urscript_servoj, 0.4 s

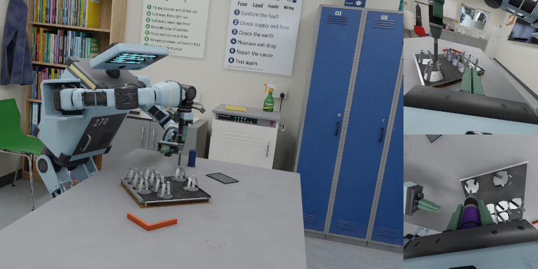R joints 128 3 -89 77 -81 94 21, 511 45 228, 1 1 -100, 80 -60 0, 33. L joints 42 62 -49 125 -22 24 -111, 377 107 125, 24 -97 0, -97 -24 0, 2. Torso joints 385. Base. Camera 1483 -1687 649, -44 88 -20, 88 47 11
servoj([2.2355, 0.0606, -1.5515, 1.3472, -1.4159, 1.6350, 0.3696]) # right
rq_move(178) # right
servoj([0.7324, 1.0814, -0.8508, 2.1743, -0.3873, 0.4151, -1.9394]) # left
rq_move(251) # left
set_torso([0.385])
set_base([0.000, 0.000, 0.0000])

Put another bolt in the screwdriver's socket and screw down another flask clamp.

servoj([2.3615, 0.0442, -1.5141, 1.5009, -1.2931, 1.6573, 0.8780]) # right
rq_move(255) # right
servoj([0.7559, 1.0787, -0.8636, 2.1883, -0.3995, 0.3938, -1.9214]) # left
rq_move(254) # left
set_torso([0.380])
